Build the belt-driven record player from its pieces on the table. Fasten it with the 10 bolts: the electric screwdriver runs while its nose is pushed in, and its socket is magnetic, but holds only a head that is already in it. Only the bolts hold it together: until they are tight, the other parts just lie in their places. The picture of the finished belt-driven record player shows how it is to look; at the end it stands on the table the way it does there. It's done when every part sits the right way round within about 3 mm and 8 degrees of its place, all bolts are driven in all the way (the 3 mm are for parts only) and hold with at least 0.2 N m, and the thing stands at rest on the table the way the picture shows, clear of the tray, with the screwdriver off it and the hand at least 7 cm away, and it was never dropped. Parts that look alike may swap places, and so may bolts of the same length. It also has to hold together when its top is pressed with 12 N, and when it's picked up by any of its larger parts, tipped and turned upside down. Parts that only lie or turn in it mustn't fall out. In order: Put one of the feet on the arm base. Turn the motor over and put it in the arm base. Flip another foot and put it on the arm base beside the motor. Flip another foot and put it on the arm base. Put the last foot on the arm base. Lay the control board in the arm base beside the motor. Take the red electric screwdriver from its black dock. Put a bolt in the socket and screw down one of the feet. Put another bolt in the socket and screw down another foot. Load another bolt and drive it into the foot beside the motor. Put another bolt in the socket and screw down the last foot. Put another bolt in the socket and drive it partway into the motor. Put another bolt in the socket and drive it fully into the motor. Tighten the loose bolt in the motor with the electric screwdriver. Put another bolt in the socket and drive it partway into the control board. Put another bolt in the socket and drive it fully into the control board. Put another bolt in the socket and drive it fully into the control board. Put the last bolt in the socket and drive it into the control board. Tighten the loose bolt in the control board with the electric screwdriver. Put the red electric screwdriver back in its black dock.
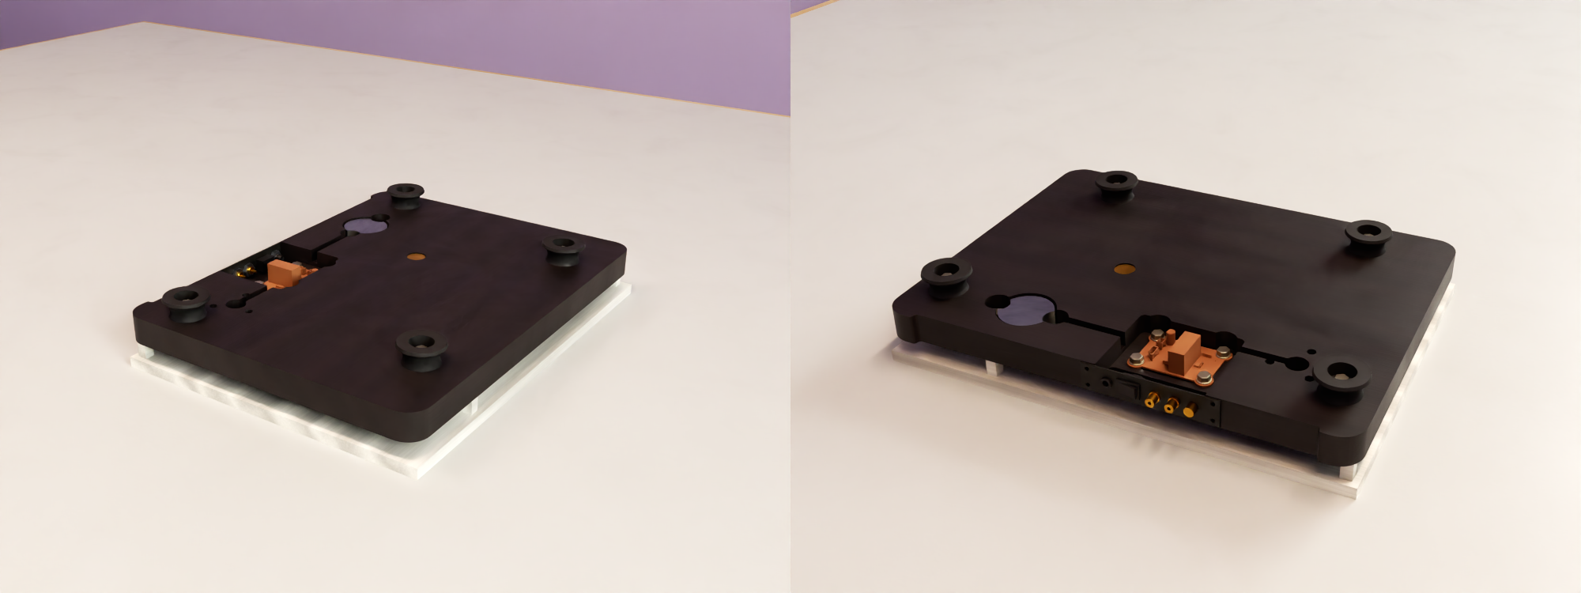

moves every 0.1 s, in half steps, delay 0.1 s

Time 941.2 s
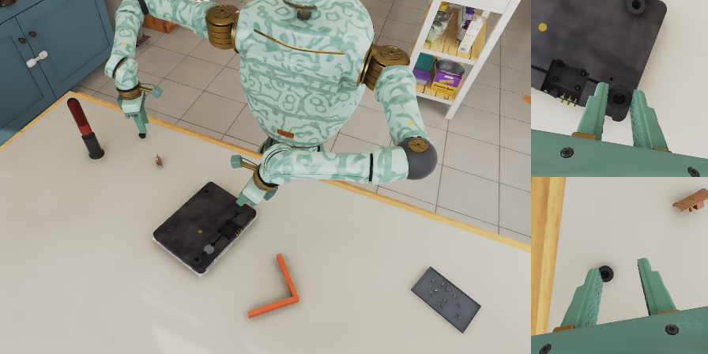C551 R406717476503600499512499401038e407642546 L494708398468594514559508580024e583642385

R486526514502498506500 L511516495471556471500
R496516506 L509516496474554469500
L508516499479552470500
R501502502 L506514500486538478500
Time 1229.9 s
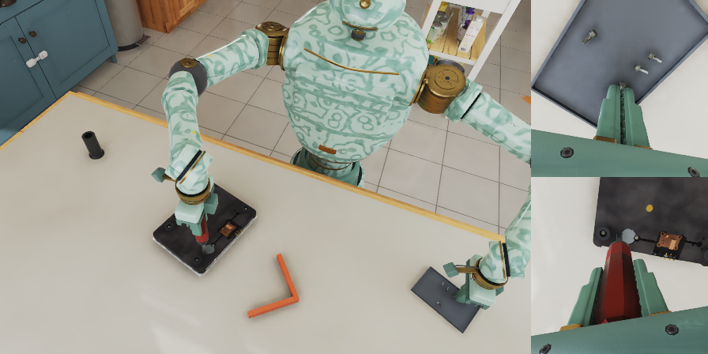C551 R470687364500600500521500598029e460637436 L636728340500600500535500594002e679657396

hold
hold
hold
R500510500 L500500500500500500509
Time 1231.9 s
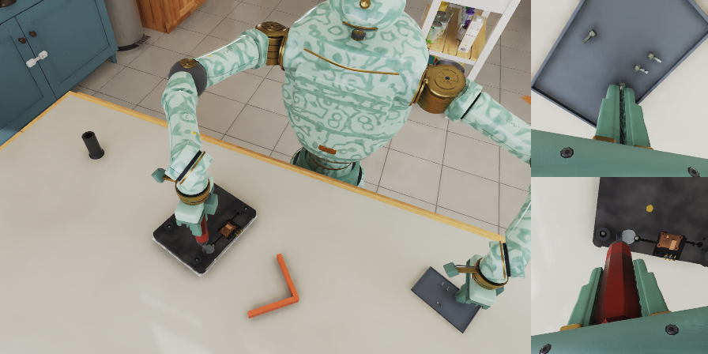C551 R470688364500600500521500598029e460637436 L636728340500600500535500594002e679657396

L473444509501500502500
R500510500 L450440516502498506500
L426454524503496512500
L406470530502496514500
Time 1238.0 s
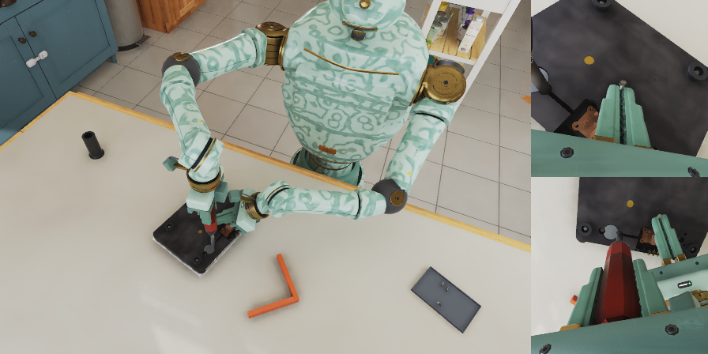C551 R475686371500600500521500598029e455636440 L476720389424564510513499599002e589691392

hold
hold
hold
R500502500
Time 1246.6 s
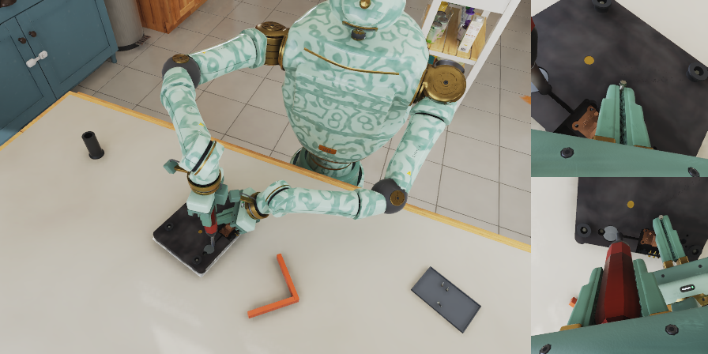C551 R475688371500600500521500598029e455637440 L476720389424564510513500599002e589691392

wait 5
Le502488490
Le505466474
Le504450464
Le503444464
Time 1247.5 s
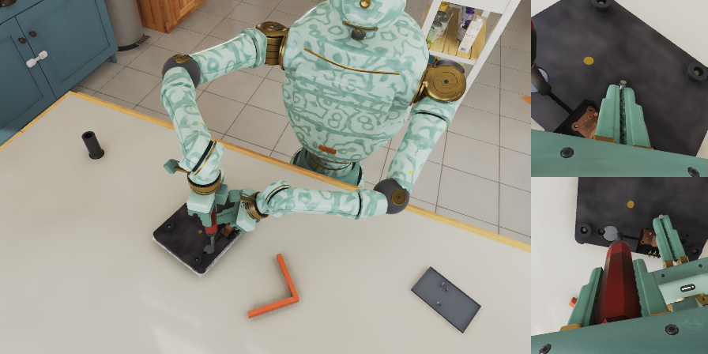C551 R475688371499600500521500598029e455637440 L476720389424564510513500599002e590685388

Le498440468
R501510502 Le495438472
Re500500500 Le491436478
Le487436484
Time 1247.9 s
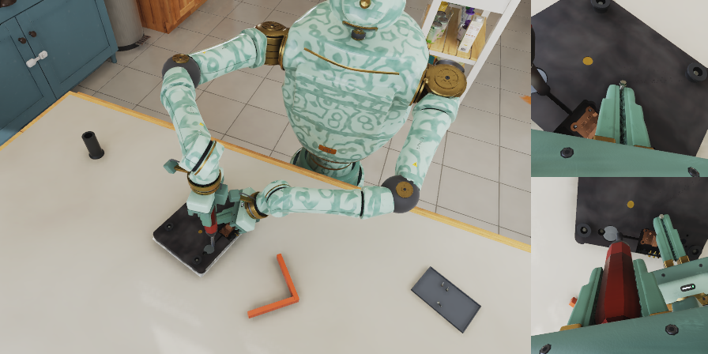C551 R475688371499600499521501598029e455637440 L476719389424564511513499599002e589672382

R500508500 Le486444488
hold
R500510500
hold
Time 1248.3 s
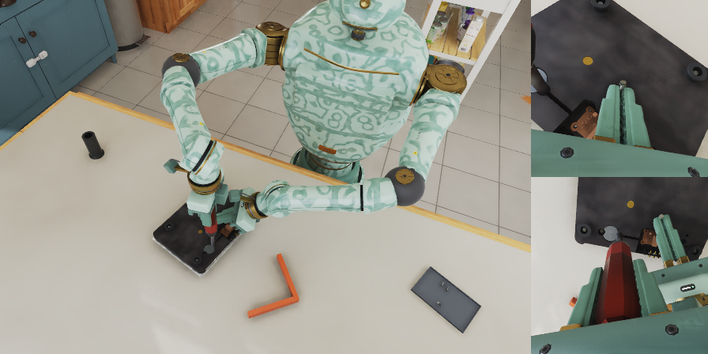C551 R475688371500600500521501598029e455636440 L476720389424564511513499599002e587665380

R500508500
hold
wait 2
R500504500
R500500500
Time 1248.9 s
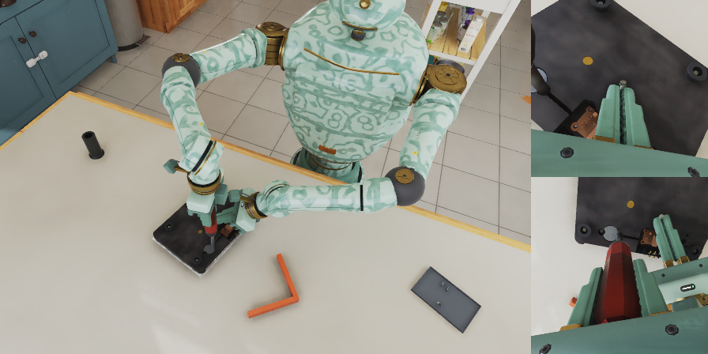C551 R475688371500600500521500598029e455636440 L476720389424564511513499599002e587665380

R500494500
R502486499
R502476499
R503460501 L503504497
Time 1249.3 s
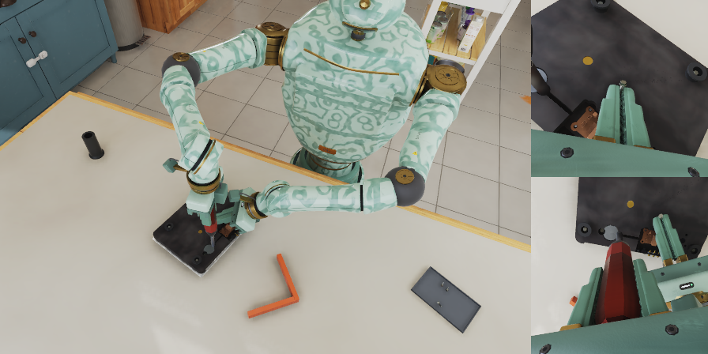C551 R475686370500600500521500598029e456635440 L476720389424564511513499599002e587664380

R503450503 L504494498500500500500
R511442506 L506476500502504504500
R524438512 L514450498505510511500
R541438520 L529436501508518518500
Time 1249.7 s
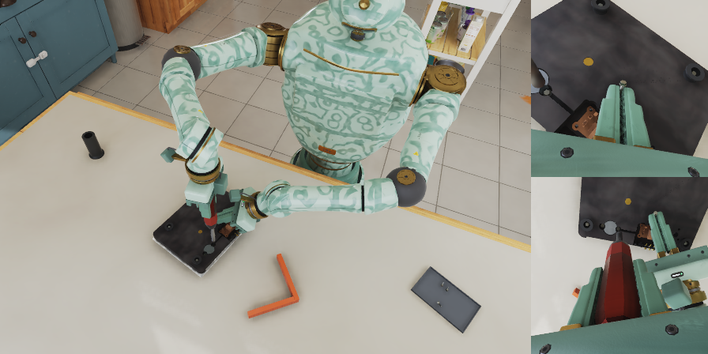C551 R478674372500600500521500598029e457628441 L477714389422561514517498599002e590663378

R556444525 L550440501511524526500
R565450527 L570454501513528531500
R568454528 L587468501515530535500
R568458528 L597480503515528535500
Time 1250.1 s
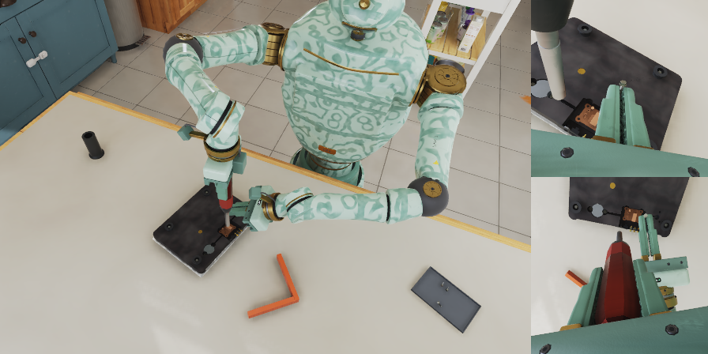C551 R489664376500600500522500598029e459622441 L488705389417545531533495594002e609674376

R570462527 L602486505513528536500
R572468528 L602488505513526536500
R575474530 L597492503513522531500
R574484532 L581496501510518524500
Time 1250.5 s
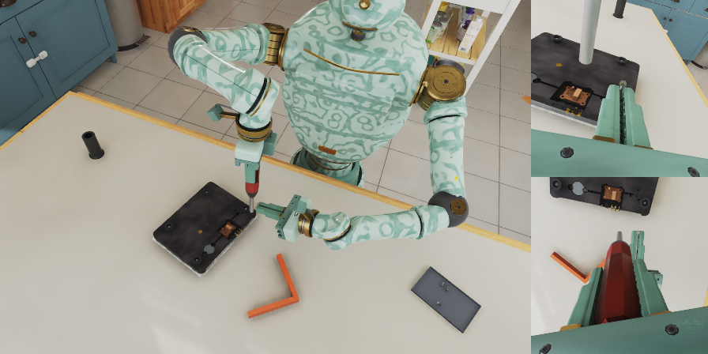C551 R506656383500600500522500598029e464618439 L512702389416518552552498585002e627689382

R571492531 L555498501505512513500
R563498526 L530500500502506506500
R544500518 L513500501
R526498511 L505500502
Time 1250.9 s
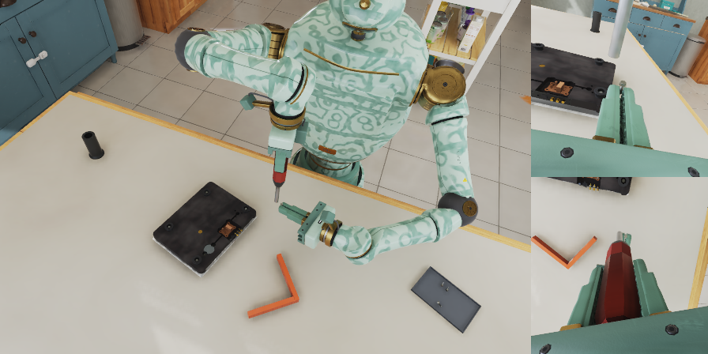C551 R519656388500600500522500598029e468618436 L520701389418511556557499582002e633691384

R511498506
R506498504
hold
hold
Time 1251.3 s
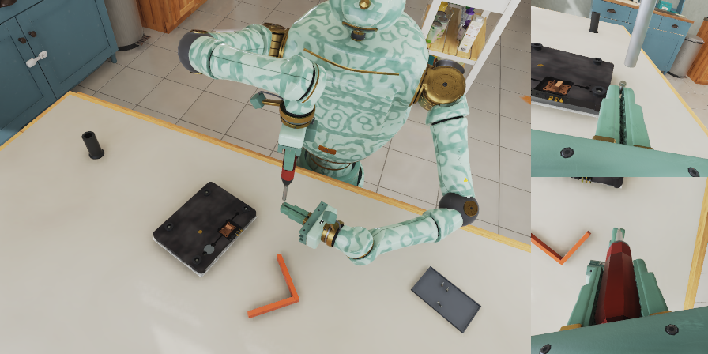C551 R521656389500600500521500598029e468618435 L520701389418511557557499582002e633691384

hold
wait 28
R501500502
R499506503
R498512501
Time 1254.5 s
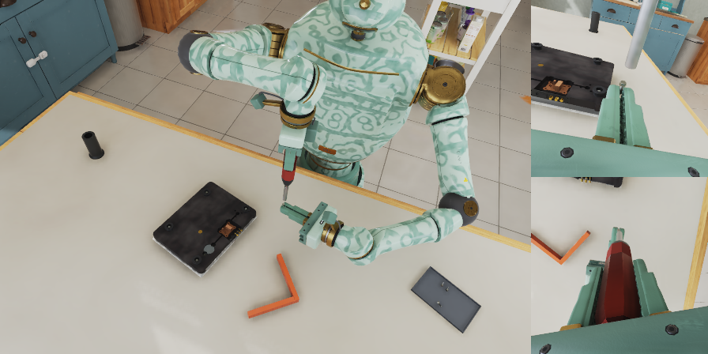C551 R521657389500600500521500598029e468619435 L520701389418511557557499582002e633691384

R498516501
R498516501
R499512503
R501508502
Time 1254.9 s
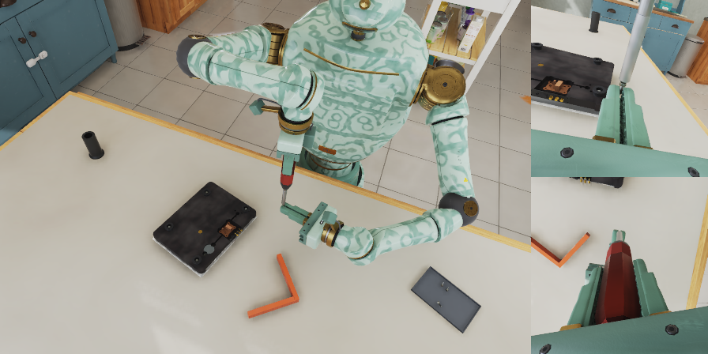C551 R521661389500600500521500598029e467621435 L520702389418511557557499582003e633691384

R501506502
R501508502
R501508502
R501510502
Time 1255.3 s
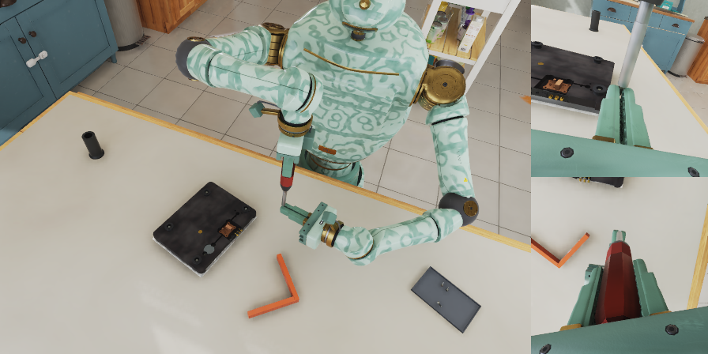C551 R521662389500600500521500598029e467622435 L520702389418512556557499582003e633691384

R501508502
hold
R501504502 L501492502
hold
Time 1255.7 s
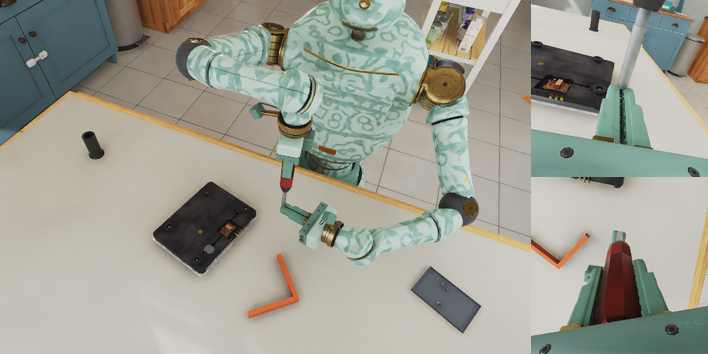C551 R521663389500600500521500598029e467622435 L520702389418512557557499582003e633691384

R501502502
R501498502 L501496502
R501496502 L501494502
R501496502
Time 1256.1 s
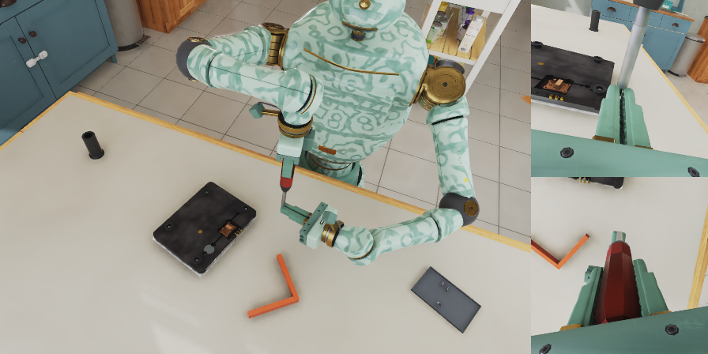C551 R521662389500600500521500598029e467622435 L521702389418512557557499582003e633691384

R501496502
hold
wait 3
L501498502501500502500
hold
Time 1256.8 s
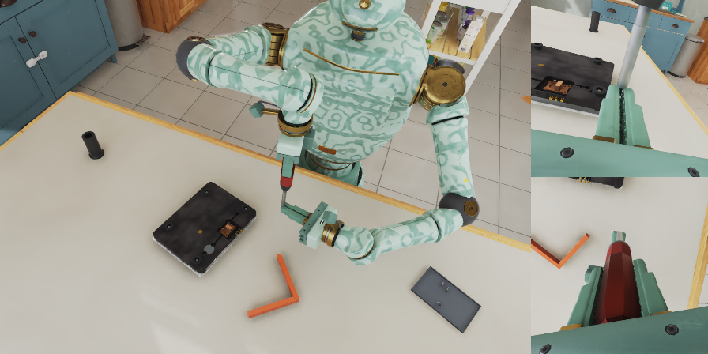C551 R521662389500600500521500598029e467622435 L521701389418511557557499582002e633691384

hold
hold
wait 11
R501496502 L501498502500500500515
L501500502
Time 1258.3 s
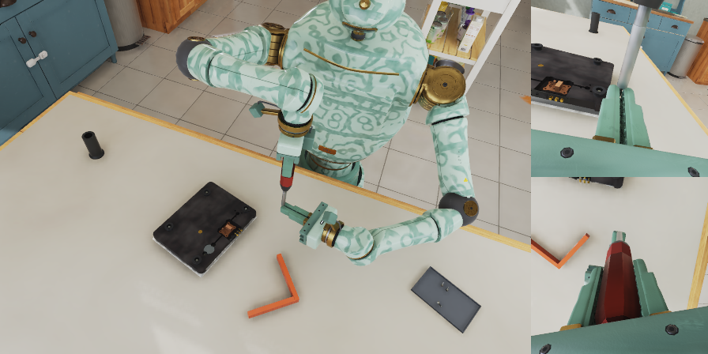C551 R521662389500600500521500598029e467622435 L521701389418511557557499582017e633691384

hold
hold
hold
L502498499
L504498498
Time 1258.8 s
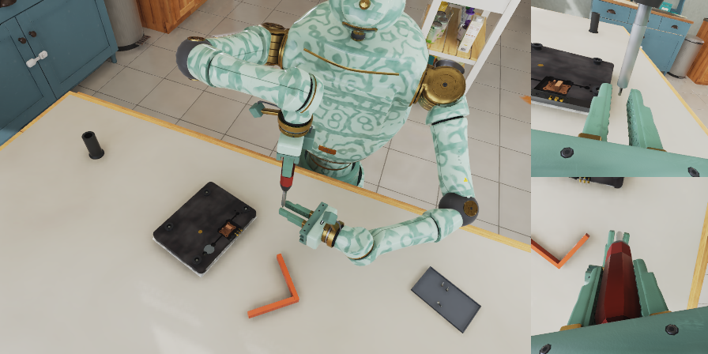C551 R521662389500600500521500598029e467622435 L521701389418511557557499582017e633691384

R494496502 L520498492499500498500
R485496506 L544498480499500492500
R468500507 L566500466501498480500
R447508507 L583506459503496464500
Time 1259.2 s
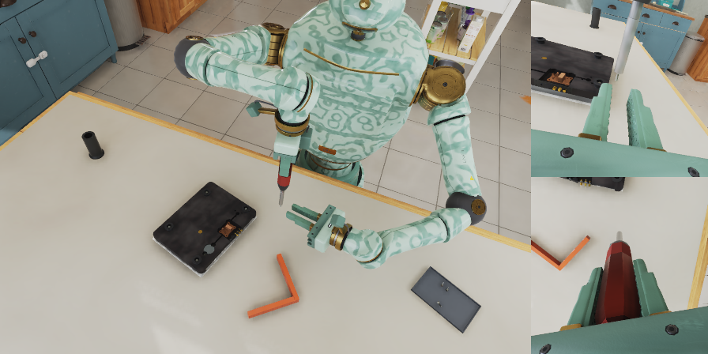C551 R517662389500600500521500598029e464622437 L529702384419517556556495583017e640687383

R433516500 L594508455502492454500
R427518491 L597510451502490447500
R426520483 L598512449502486443500
R423526480 L600514450502484441500
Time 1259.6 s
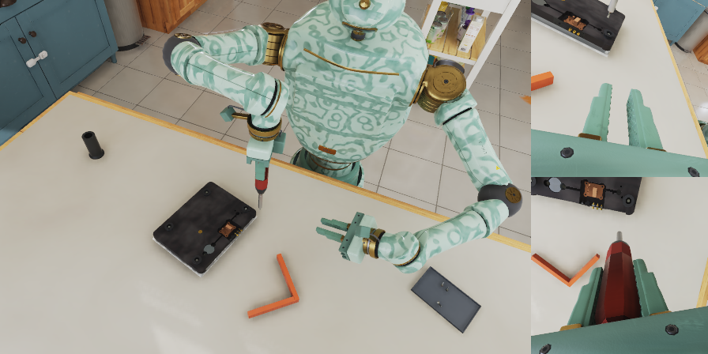C551 R499668387500600500521500598029e456625443 L553704372428549549540472587017e653672381

R424528479 L601514452499482444500
R425528481 L600512450497478445500e536436504
R431530485 L604510448497476445500
R440534490 L607508449495474446500
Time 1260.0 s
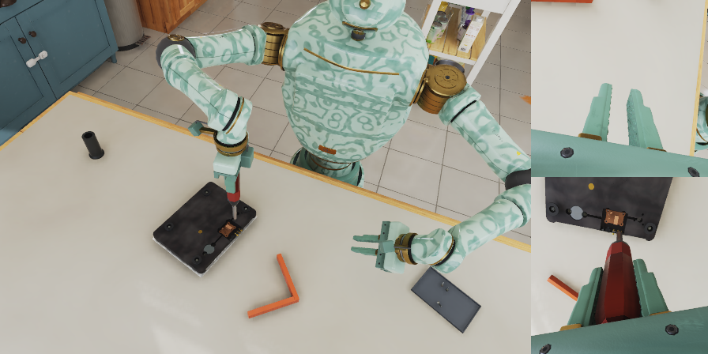C551 R484675383500600500521500598029e451628447 L575707361446576537511463592017e662659382

R459530495 L608510451491472447500
R478520498 L608510451489470448500
R491508499 L608510451488468451500
R496502500 L608510451485468452500
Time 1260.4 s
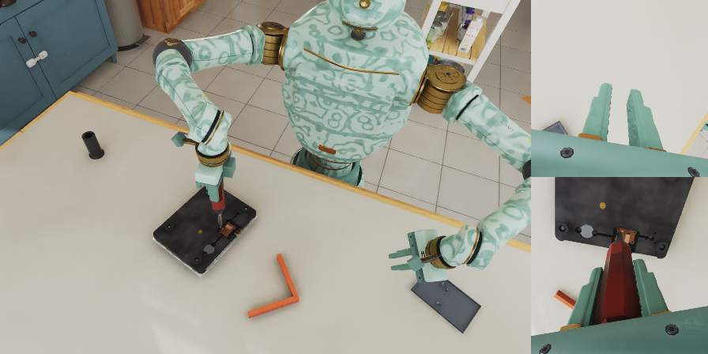C551 R479679382500600500521500598029e449632448 L595709351467592522481470594017e668652386

L608512451483466453500
R501498502 L602514449480466456500
L591526454480470463500
L576544464486478471500
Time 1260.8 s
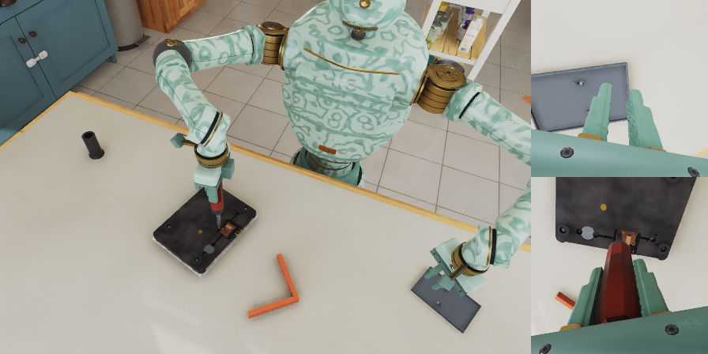C551 R479680382500600500521500598029e449632448 L616713341493600505453493588017e672649388

L553548476491488484500
L527538487495496493500
L511522495
L504510498
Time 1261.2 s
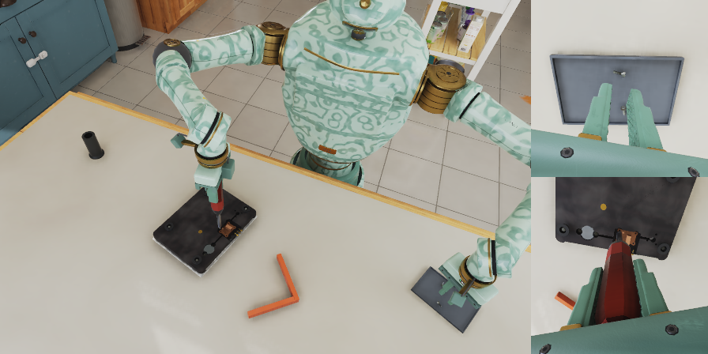C551 R479680382500600500521500598029e449632448 L624721337500600501448499585017e672651389

L502504499
hold
hold
hold
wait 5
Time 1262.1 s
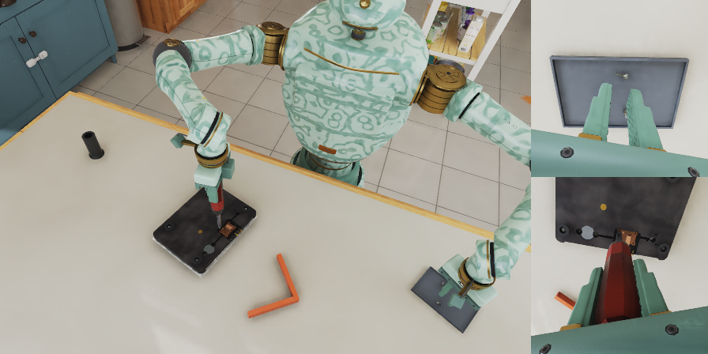C551 R479680382500600500521500598029e449632448 L624722337500600501448500585017e672652388

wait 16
R501498502
R501502502
R503506501
R503506501
R503506501
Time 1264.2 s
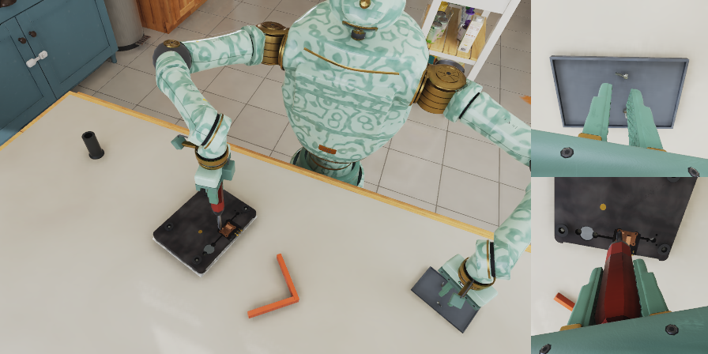C551 R479682382500600500521500598029e449633448 L624722337500600501448499585017e672652388

R501506502
R501506502
R501506502
R501504502
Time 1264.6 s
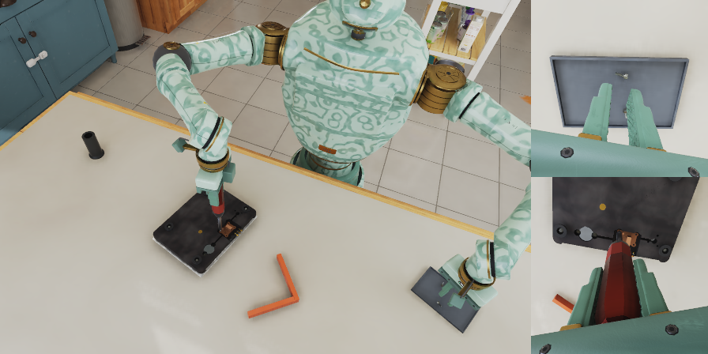C551 R479684382500600500521500598029e449634448 L624722337500600501448500585017e672652388

R499504503
R499504503
R501504502
R500504500
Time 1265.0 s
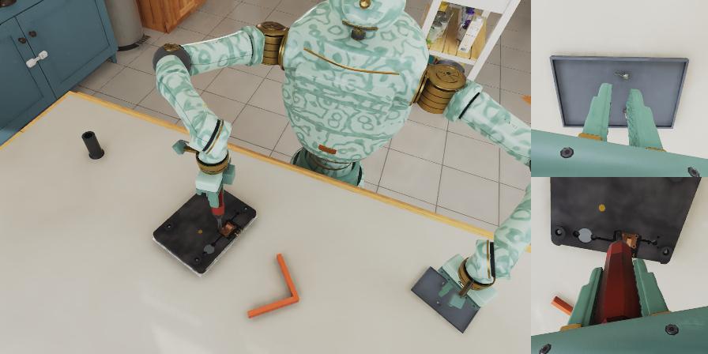C551 R479686382500600500521500598029e449635448 L624722337500600501448500585017e672652388

R498504501
R501496502
hold
hold
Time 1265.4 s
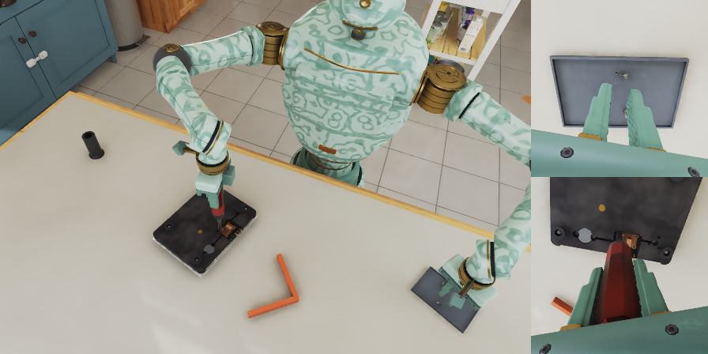C551 R479686382500600500521500598029e449635448 L624722337500600501448499585017e672652388

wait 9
R498498501
hold
hold
hold
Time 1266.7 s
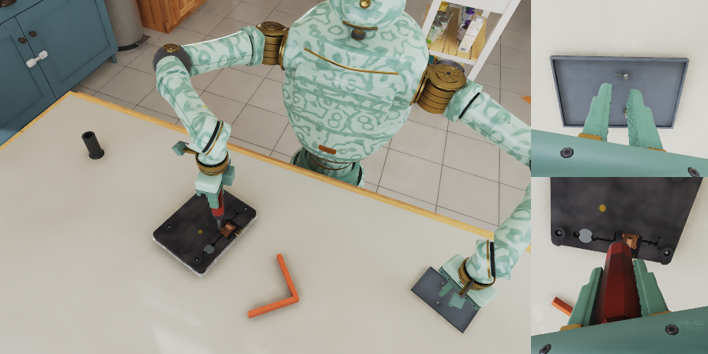C551 R479686382500600500521500598029e449635448 L624722337500600501448500585017e672652388

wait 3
R501500502
hold
hold
R499498503
hold
hold
R501498502
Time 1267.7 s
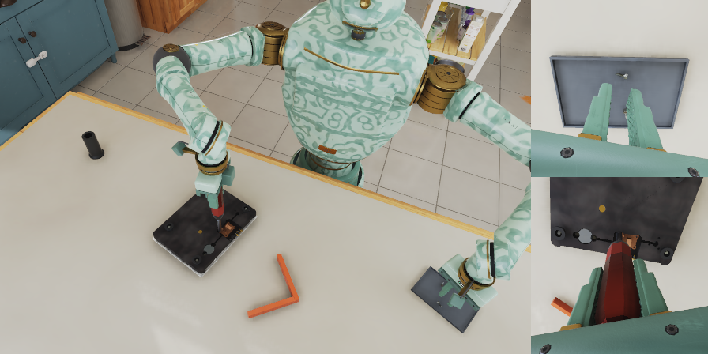C551 R479686382500600500521500598029e449635448 L624722337500600501448499585017e672652388

hold
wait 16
L500500500
R501500502 L497504499
R501502502 L493510499500502500500
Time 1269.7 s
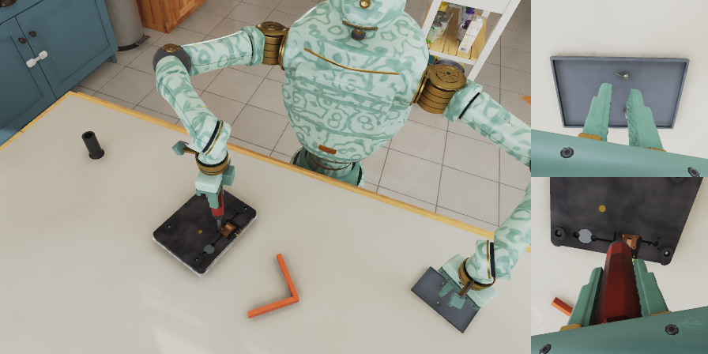C551 R479686382500600500521500598029e449635448 L624722337500600501448500585017e672652388

R501506502 L490516496
R501508502 L490520496500502500500
R500508500 L492520497
L497514497
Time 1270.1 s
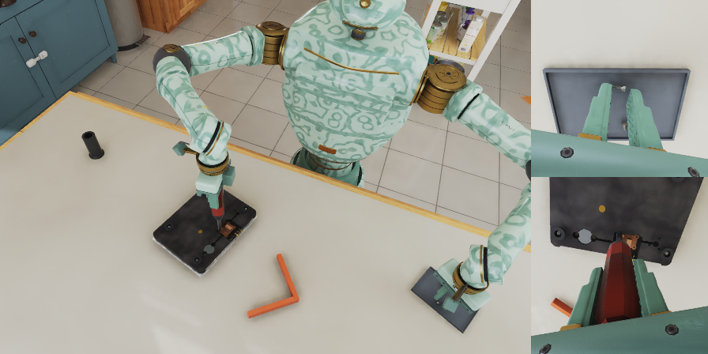C551 R479687382500600500521500598029e449636448 L622727336500600501449499586017e670654387

L499510498
R499506503 L500506500
L501504502
L501502502500502500497
